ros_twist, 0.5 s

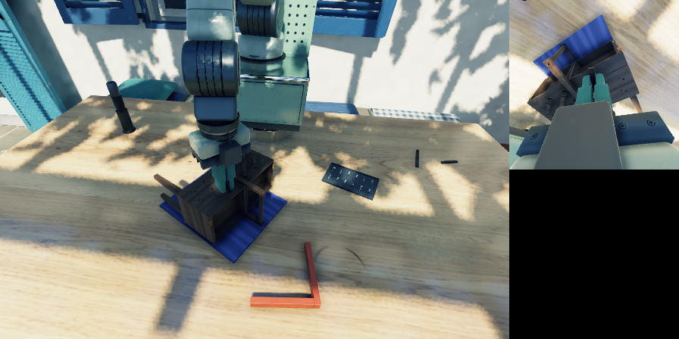R 480 -43 161, 0 0 -100, 66 -75 0, 8. Camera 816 61 502, -74 -9 -66, -14 99 1

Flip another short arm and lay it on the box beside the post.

twist: {linear: {x: -0.045, y: -0.035, z: -0.001}, angular: {x: 0.00, y: 0.00, z: 1.13}}
gripper: {position: 0.006}
